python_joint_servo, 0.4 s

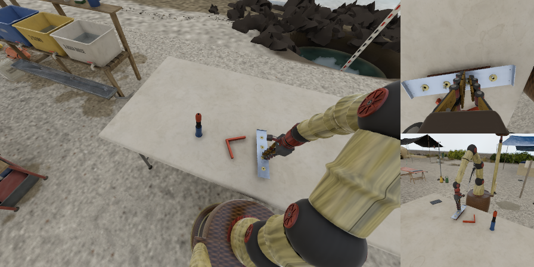R joints 21 11 24 118 18 30 61, 444 -117 69, 4 15 -99, -99 14 -2, 10. Torso joints 141. Base. Camera 44 201 858, 52 8 -85, 16 -99 0
arm.servo_j([0.373, 0.190, 0.412, 2.061, 0.308, 0.519, 1.057])
arm.gripper.move(0.010)
torso.move(0.141)
base.move(0.000, 0.000, 0.000)

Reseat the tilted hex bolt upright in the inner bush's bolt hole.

arm.servo_j([0.357, 0.179, 0.394, 2.057, 0.277, 0.546, 1.086])
arm.gripper.move(0.014)
